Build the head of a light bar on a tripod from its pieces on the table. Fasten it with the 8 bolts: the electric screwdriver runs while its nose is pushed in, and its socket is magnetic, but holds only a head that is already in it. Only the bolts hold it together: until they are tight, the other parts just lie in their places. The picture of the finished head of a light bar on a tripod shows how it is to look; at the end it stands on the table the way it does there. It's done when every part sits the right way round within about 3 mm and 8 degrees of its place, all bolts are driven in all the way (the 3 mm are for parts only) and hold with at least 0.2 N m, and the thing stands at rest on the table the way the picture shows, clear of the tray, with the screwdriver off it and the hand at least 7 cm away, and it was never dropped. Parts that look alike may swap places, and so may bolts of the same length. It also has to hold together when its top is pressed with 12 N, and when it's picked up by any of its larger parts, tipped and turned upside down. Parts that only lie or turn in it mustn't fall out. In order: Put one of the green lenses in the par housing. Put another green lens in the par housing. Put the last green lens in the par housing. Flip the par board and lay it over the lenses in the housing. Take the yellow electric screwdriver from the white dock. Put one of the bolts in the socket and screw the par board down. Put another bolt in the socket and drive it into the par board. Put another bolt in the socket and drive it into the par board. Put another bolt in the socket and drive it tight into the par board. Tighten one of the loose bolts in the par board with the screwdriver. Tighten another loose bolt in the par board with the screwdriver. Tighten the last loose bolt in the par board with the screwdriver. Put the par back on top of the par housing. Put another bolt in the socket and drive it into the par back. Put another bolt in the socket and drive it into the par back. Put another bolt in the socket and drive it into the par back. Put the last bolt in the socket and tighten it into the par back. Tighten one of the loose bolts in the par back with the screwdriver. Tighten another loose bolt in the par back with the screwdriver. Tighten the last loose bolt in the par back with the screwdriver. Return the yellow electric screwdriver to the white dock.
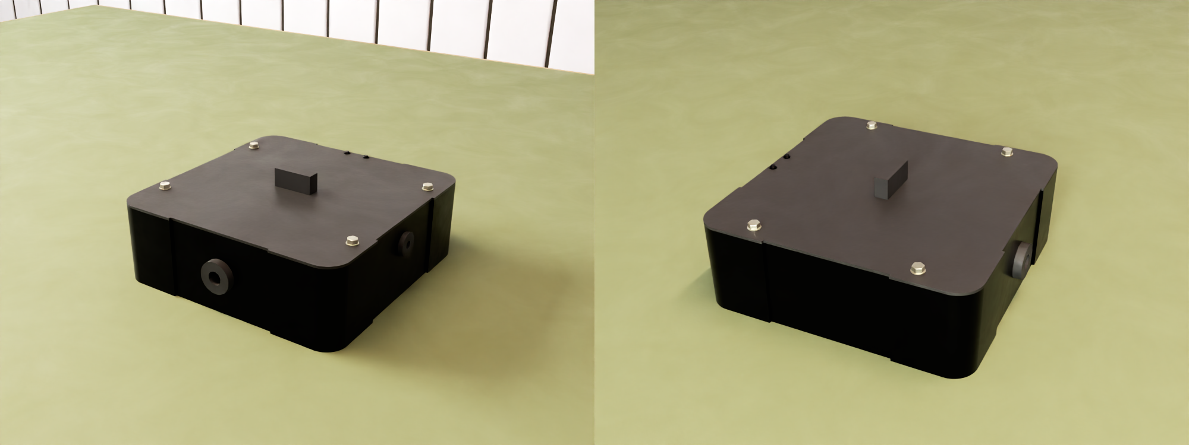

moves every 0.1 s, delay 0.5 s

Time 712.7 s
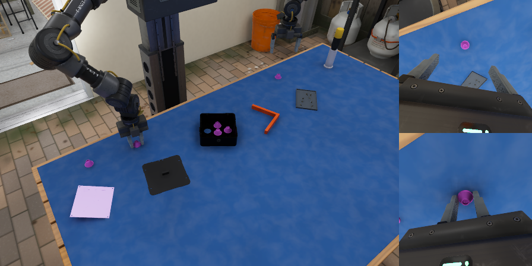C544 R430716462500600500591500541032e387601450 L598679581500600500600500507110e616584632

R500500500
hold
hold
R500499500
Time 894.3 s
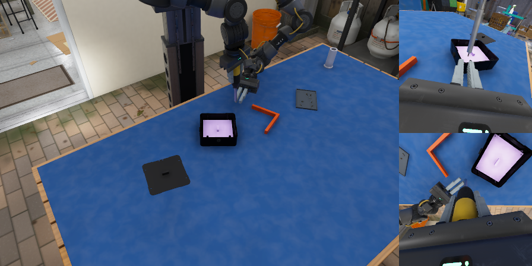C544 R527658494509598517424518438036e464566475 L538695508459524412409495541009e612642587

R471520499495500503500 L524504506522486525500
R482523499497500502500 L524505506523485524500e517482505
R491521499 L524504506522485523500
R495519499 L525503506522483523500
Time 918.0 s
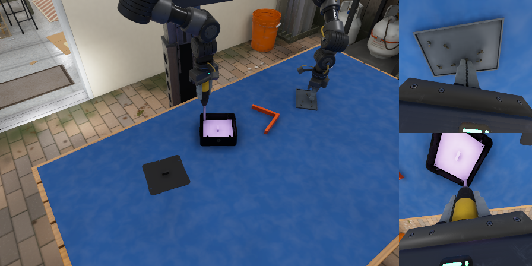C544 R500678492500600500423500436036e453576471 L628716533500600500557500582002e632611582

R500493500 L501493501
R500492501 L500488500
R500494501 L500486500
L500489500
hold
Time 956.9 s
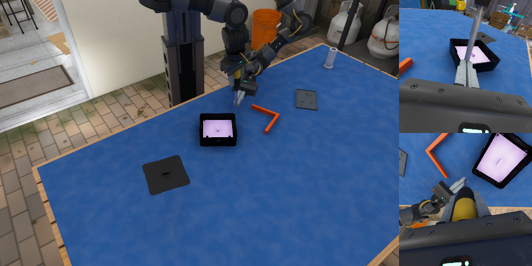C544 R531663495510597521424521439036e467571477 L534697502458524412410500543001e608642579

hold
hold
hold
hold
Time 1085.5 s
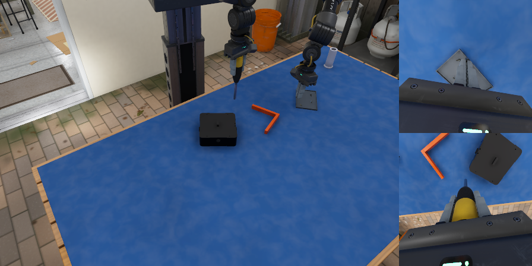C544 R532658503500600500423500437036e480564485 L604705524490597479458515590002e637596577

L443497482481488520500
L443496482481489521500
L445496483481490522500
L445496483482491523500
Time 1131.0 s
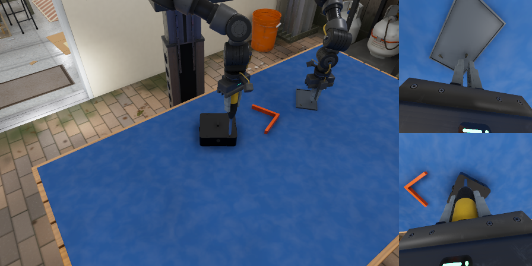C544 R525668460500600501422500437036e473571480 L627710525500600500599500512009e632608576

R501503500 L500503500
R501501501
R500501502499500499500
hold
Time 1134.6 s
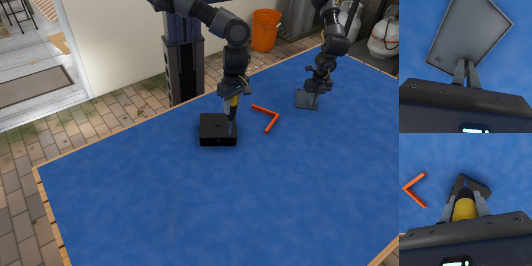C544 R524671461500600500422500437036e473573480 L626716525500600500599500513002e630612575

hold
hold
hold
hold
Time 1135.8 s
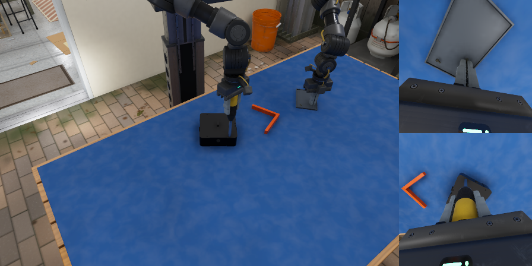C544 R524671461500600500422500437036e473573480 L626716525500600500599500513002e630612575

hold
R500498500 L500498499
R499494500 L500493499
R499493500 L501488500
R499493500 L500485501
L500488501
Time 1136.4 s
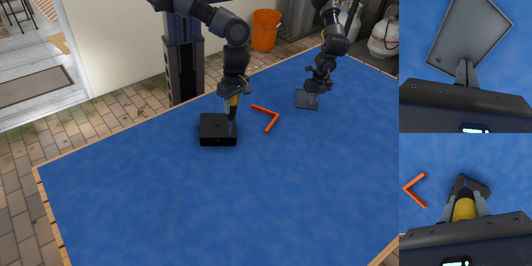C544 R524671461501600500422500437036e472573479 L626716525500600500599500513002e630612575

hold
hold
hold
hold
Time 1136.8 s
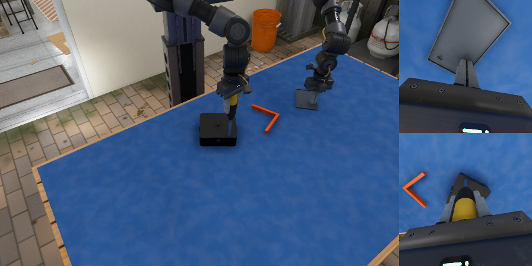C544 R524669461500600500422500437036e472571479 L626711525500600500599500513002e631610576

hold
hold
hold
hold
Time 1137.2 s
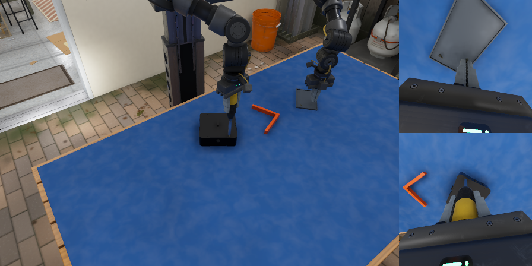C544 R524669461500600500422500437036e472571479 L627711524500600500599500513002e631609576

hold
R500492500 L499499500500501500500
R501474501 L496498500499504500500
R501464502 L492496499497508501500
R501471505e499477501 L487495498495514502500
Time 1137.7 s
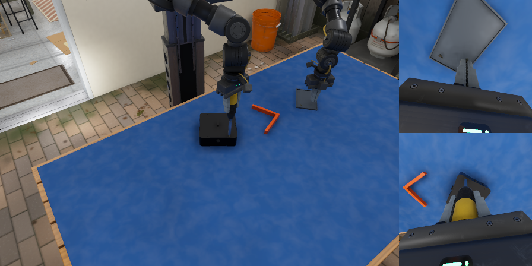C544 R524669461500600500422500437036e472571479 L627711525500600500599500513002e631609576

R501485513 L483493497493519502500
R504493524 L478490494491525502500
R506496534 L474488492489529502500
R507497542 L472487491487532501500
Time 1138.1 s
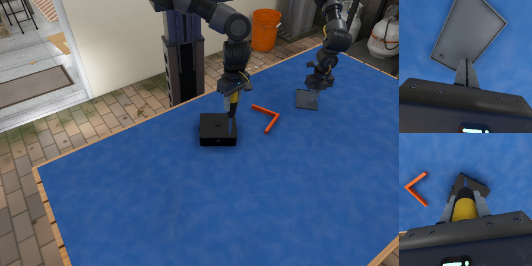C544 R524661461500600500422500437036e471566479 L625710524499600498600501507002e632608577

R508498548 L470488492486533500500
R510499549 L470491493486532498500
R510500549 L470493492485532497500
R509500545 L472496493485531496500
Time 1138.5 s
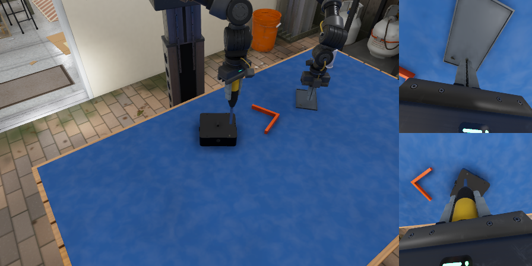C544 R526657469500600500422500437036e471562479 L616707522494599487596502474002e634606581

R509501540500500500500e517500511 L471498493484531495500e502502507
R506501529 L471499493483530493500
R503500519 L471499492483530492500
R501498509 L471499492482529491500
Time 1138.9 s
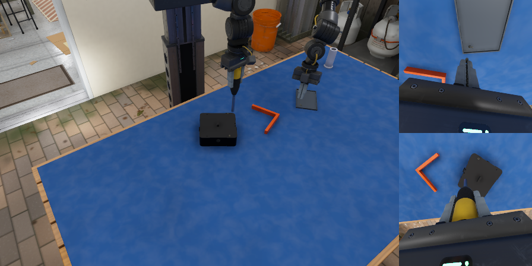C544 R529657487500600500422500437036e475562482 L606703519488596474578493437002e636605587

L471499492482528490500
L471498492481527489500
L471497492481527488500
L471498493480526486500
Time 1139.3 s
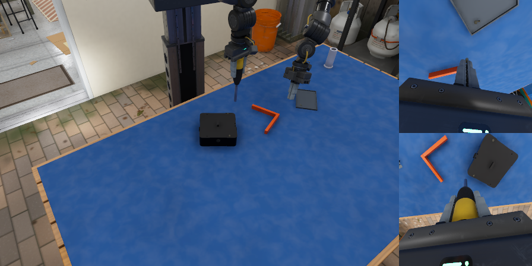C544 R533658502500600499422500437036e480562485 L592702515480588458537467413002e636607589

L471498493479525485500
L471498493479524485500
L471497493479523484500e491515496
L471496493478522483500
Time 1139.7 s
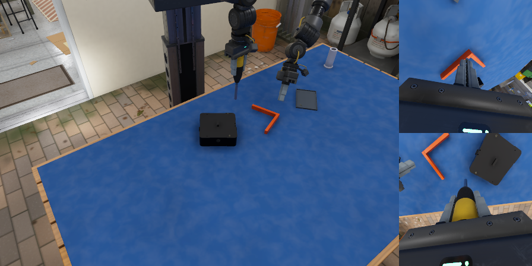C544 R533658503500600500422500437036e481562485 L582702512474580446501445417002e634612591

L471495493477521481500
L472497494478520481500
L471498495477519480500
L471497494477518480500
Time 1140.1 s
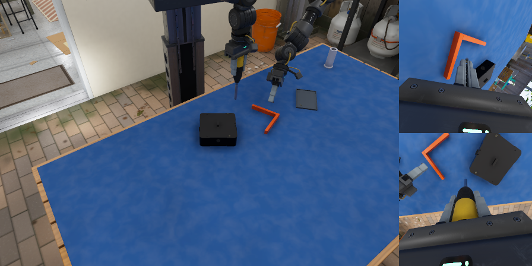C544 R533658503500600500422500437036e481562485 L568701509468567433457427447002e630619590

L471497494477516479500
L471497494476515478500
L471497495476513477500e479521490
L472496494476512478500
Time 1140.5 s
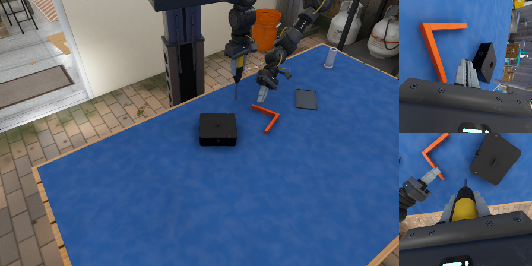C544 R533658503500600500422500437036e481562485 L556699506463553424427433488002e625627589

L475497494478510479500
L479498495481508482500
L483498497485506486500
L488498498490504491500
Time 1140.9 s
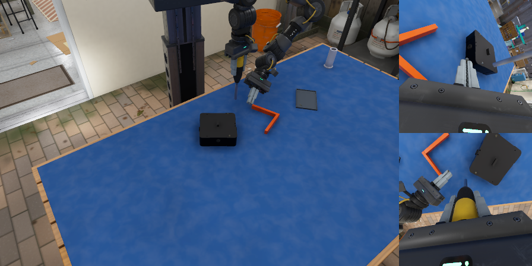C544 R533658503500600500422500437036e481562485 L546698504460540417413456521002e617635586

L493499499494502494500
hold
L499500500
hold
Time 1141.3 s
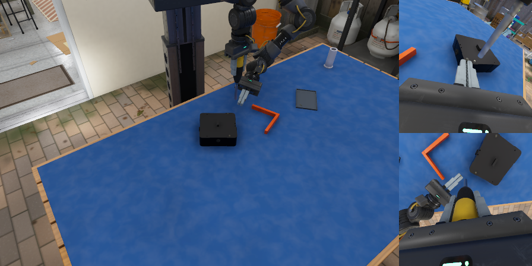C544 R533658503500600500422500437036e481562485 L536697502458526413409490541002e609642583

hold
hold
hold
hold
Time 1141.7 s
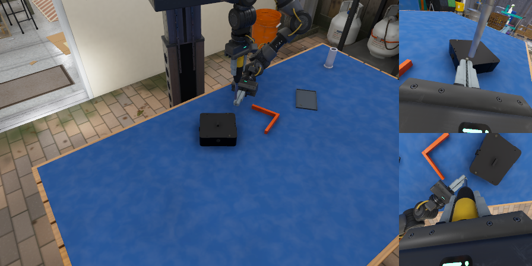C544 R533658503500600500422500437036e481562485 L534697501458523412410500544002e608643582

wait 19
R500500499
R500502498
R501503497
R502504497
R501504498
R500504500 L500499501
R500503500
R500504500
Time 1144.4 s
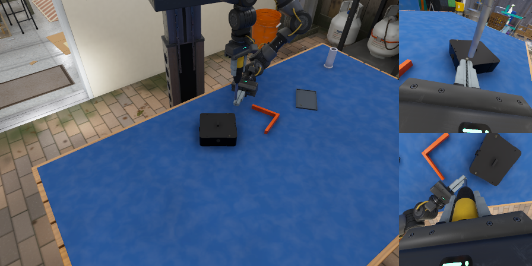C544 R533659502500600500422500437036e481563485 L534697501458523412410500544002e608643582

R500505499500500500500
hold
R498504498502500499500
R496505494505500497500
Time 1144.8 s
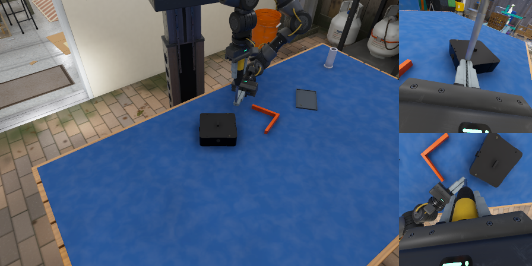C544 R534660501500600500422500437036e481564485 L534697501458523412410500544002e608643582

R494505491508500496500
R494505489509500495500
R494505490509500495500
R495504490509500496500
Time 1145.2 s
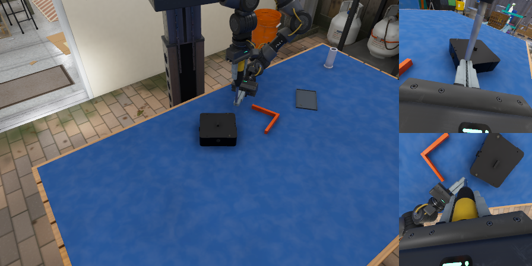C544 R534661501500600501422501437036e480566485 L534697501458523412410500544002e608643582

R497504494506500497500
R499503498503500498500
R499501500
R499498500
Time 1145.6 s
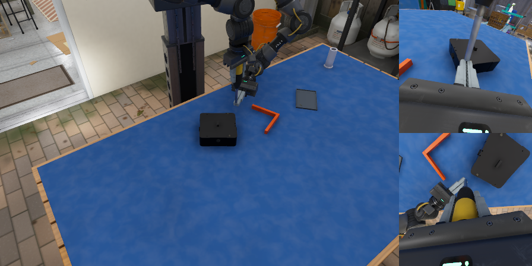C544 R532663497507599513423513438036e471569479 L534697501458523413410500544002e608643582

R500497500
hold
R500500501 L499499500
hold
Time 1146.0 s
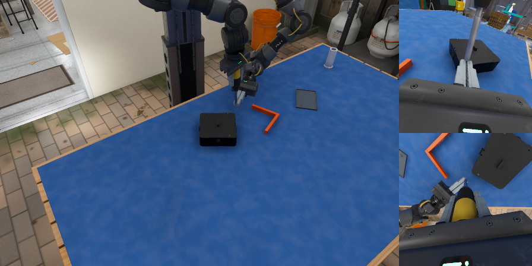C544 R531663494510597521423521439036e467570477 L534697501458523412410500544002e608643582

hold
R500500501500500500500
hold
hold
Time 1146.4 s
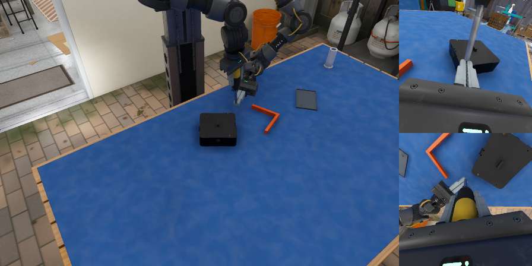C544 R530662494510597520423521439036e467570477 L534697501458523412410500544002e608643582

hold
hold
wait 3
L500500500500500500514
L500500500500500500508
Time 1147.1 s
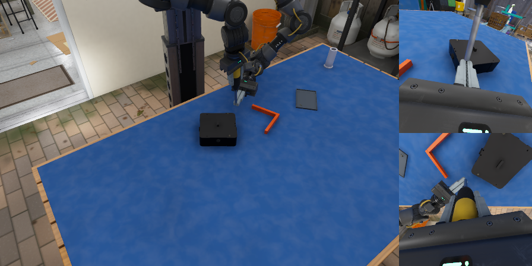C544 R530662494510597520423520439036e467570477 L534697501458523412410500544002e608643582

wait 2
L500500501
R499497500 L501499503
R499495500 L503498506
R497491499 L505497511
R494489499499500501500 L507497514501499502500
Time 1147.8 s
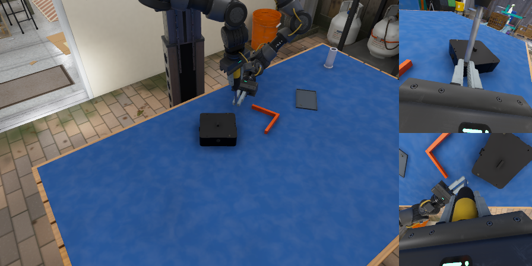C544 R530663495510597520423521439036e467570477 L534697501458523412410500544010e608643582

R487491499497500502500 L509497515504498505500
R478494499495500503500 L512498514508497509500
R466498499492500504500 L514500511513495515500
R457503500490500505500 L516502507518492520500
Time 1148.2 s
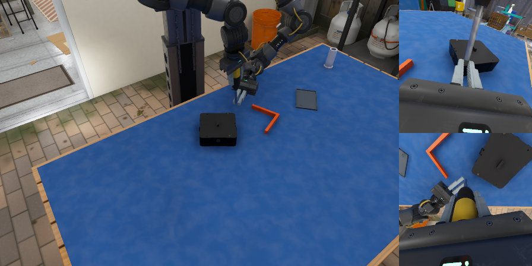C544 R530661494510597520423521439036e466569476 L535696503458523412410500544009e609642584

R456509502491500505500e484495494 L516504504520490522500e515486503
R460513502492500504500 L518505503522489524500
R471515501494499503500 L519505502522488524500
R481514501497499502500 L520504502522486524500
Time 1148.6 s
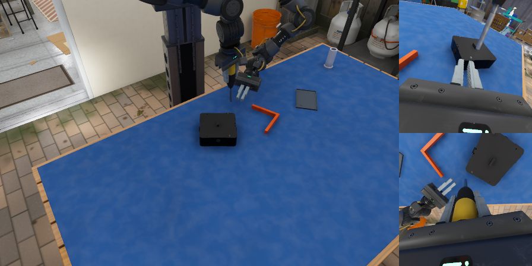C544 R519659494505599511422511438036e462565475 L540695509459528414409479537009e614639589

R490511501499500501500 L519504503522485524500
R495507500 L518504503522484523500
L518503503522483523500
L518503503521482522500
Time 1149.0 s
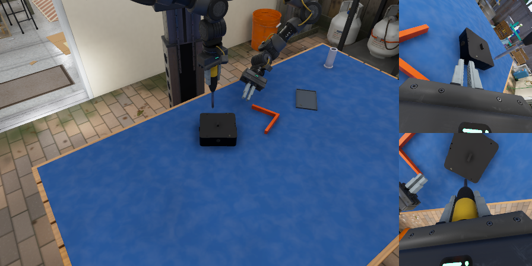C544 R504665494500600500423501437036e456565473 L548697510461541418419442509009e620633591

L518502503521481521500
L518502503521480521500e510484498
L518502503520479520500
L518502503520478520500
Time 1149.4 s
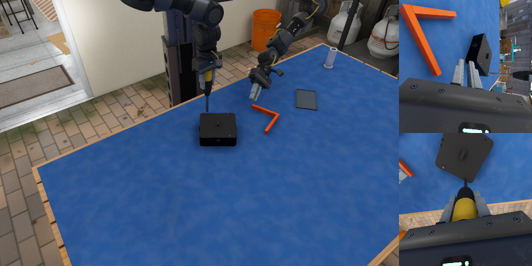C544 R502668494500600500422500437036e455568472 L555699511463552423441423476009e625628593

L518502504520477519500
R500499501 L519502504520477518500
L518501504519476517500
L518501504518475516500
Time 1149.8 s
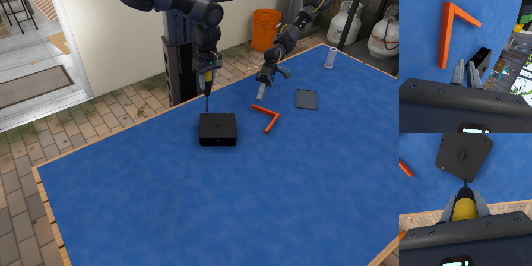C544 R503668494500600500422500437036e455568472 L562700512467564430477423441009e629622593

L518501504518473516500
L519501503518473515500e505488493
L518501504518472514500
L518501504518472513500
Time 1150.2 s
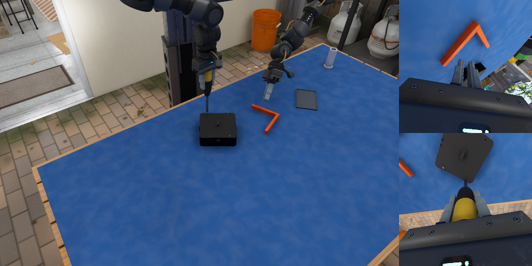C544 R503668494500600500422500437036e455568472 L571701514471575440524445420009e632617593

L518501504517471513500
L519500503516470512500
L519501504516470510500
L518501503515470509500
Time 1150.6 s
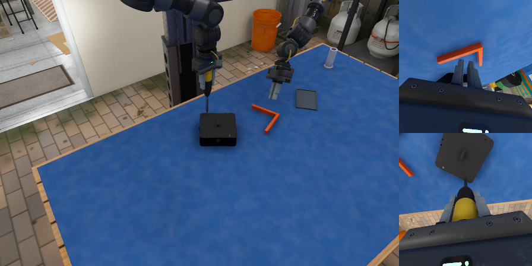C544 R503668494500600500422500437036e455568472 L578701516475582449560471425009e634612591

L518502504515469508500
L519502505515468508500e500495489
L520502504514467507500
L519503504513467505500
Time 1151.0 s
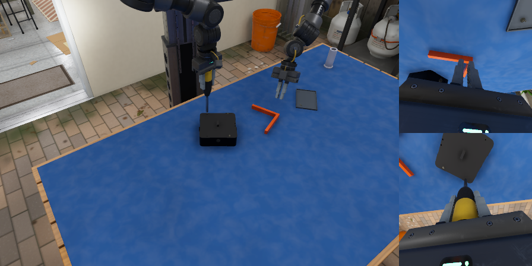C544 R503668494500600500422500437036e455568472 L586702517480589460589499454009e634610589

L518505504513467504500
L518507504512467503500
L518508503512467502500
L518509503512467501500
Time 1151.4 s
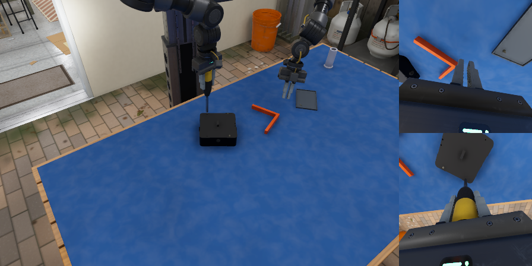C544 R503668494500600500422500437036e455568472 L594703519485595471599515499009e634609585

L519508503511466500500e494503485
L518508504510467499500
L516507504508471498500
L513506504507475498500
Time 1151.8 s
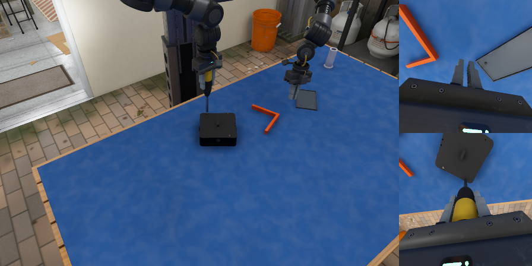C544 R503668494500600500422500437036e455568472 L602706520492599485584515552009e633610581

L510504503505482498500
L506502502503490499500
L503501501501495499500
hold
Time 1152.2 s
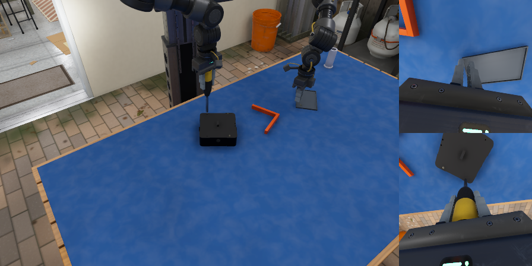C544 R503668494500600500422500437036e455568472 L609709522498600496552504585009e630612576

hold
hold
hold
hold
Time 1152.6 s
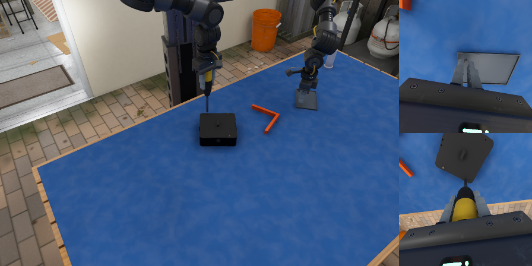C544 R503668494500600500422500437036e455568472 L612710522500600500540500592009e629613574

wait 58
R500500500 L499502501500503500500
R500503499 L499507501500507500500
R500504499 L499511501500508500500
R500504500 L499512501500507500500
R500504500 L499510501500505500500
R501505500 L500507500
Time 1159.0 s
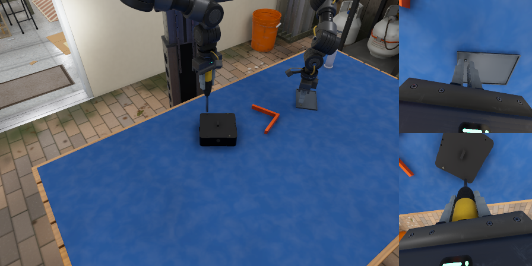C544 R503668494500600500422500437036e455568472 L612710522500600500541500591009e629613574

R501505500
R501504501 L500501499500500500490
R500504501
R498504502
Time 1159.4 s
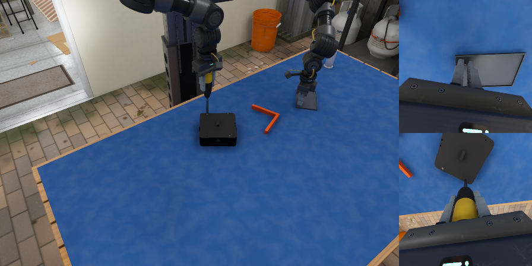C544 R503670494500600500422500437036e455570472 L611715523500600500551500586009e627615573

R497503501 L501500501
R496503500500500501500 L501500502
R497503499 L501500502
R498503498 L501500502
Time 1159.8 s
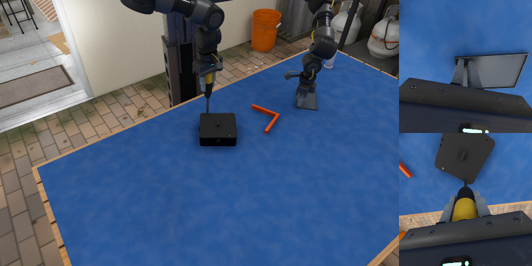C544 R503670494500600500422500437036e456570472 L611716523499600500551500586006e627616573

R500502498 L501500502
L500500501500500500515
L500500500500500500504
R499502500
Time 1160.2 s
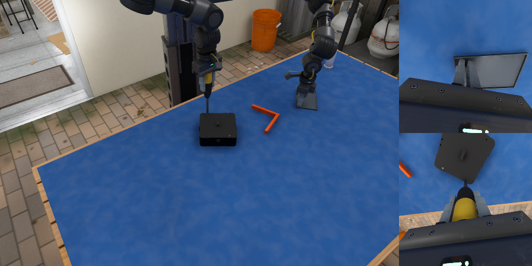C544 R503671494500600499423500437036e455571472 L612716523500600500551501586006e627616574

hold
L501500498
R499501500 L503500498
L504500497
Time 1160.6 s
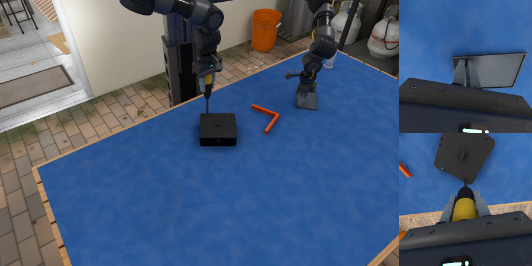C544 R503671494500600500422500437036e455571472 L612716524500600500551501586011e627616574

L505499497
L505499496
L505499496
L503500497
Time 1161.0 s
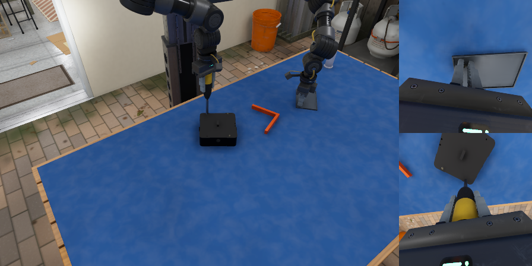C544 R503671494500600500422500437036e455571472 L613716523500600500551500586010e627616574

L502500498
hold
hold
hold
